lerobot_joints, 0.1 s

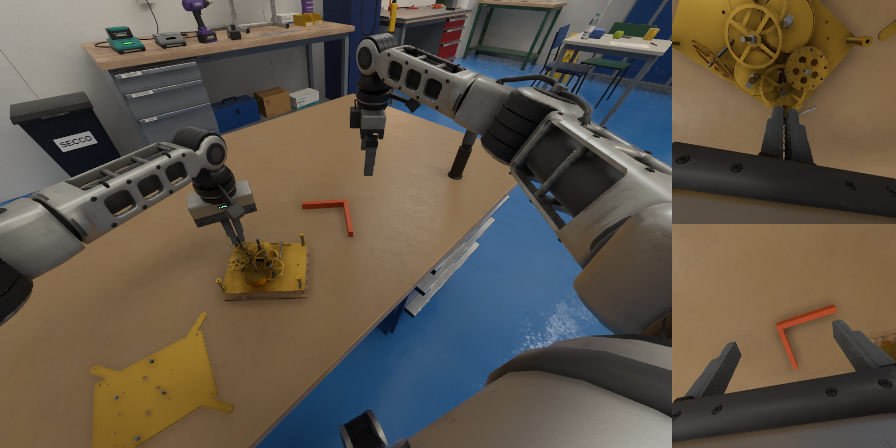R joints 84 38 -74 55 79 -97 131, 577 -329 175, 0 0 -100, -90 43 0, 105. L joints 78 3 -84 54 78 -87 -129, 540 8 82, 0 0 -100, -1 100 0, 4. Torso joints 375. Base. Head -25 45. Camera 114 -34 491, 64 -30 -71, -42 -91 0
{"right_j1.pos": 84.0, "right_j2.pos": 37.6, "right_j3.pos": -73.5, "right_j4.pos": 55.0, "right_j5.pos": 78.7, "right_j6.pos": -97.5, "right_j7.pos": 131.3, "right_grip.pos": 96, "left_j1.pos": 78.1, "left_j2.pos": 3.0, "left_j3.pos": -84.4, "left_j4.pos": 53.9, "left_j5.pos": 77.7, "left_j6.pos": -86.8, "left_j7.pos": -129.1, "left_grip.pos": 4, "t1.pos": 375.2, "forward.pos": 0.0, "left.pos": 0.0, "turn_left.pos": 0.0, "pan.pos": -24.7, "tilt.pos": 45.0}

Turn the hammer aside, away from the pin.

{"right_j1.pos": 84.0, "right_j2.pos": 37.6, "right_j3.pos": -73.5, "right_j4.pos": 55.0, "right_j5.pos": 78.7, "right_j6.pos": -97.4, "right_j7.pos": 131.3, "right_grip.pos": 96, "left_j1.pos": 78.1, "left_j2.pos": 3.0, "left_j3.pos": -84.5, "left_j4.pos": 53.8, "left_j5.pos": 77.7, "left_j6.pos": -86.7, "left_j7.pos": -131.7, "left_grip.pos": 0, "t1.pos": 375.2, "forward.pos": -0.3, "left.pos": 0.0, "turn_left.pos": 0.0, "pan.pos": -24.6, "tilt.pos": 45.0}
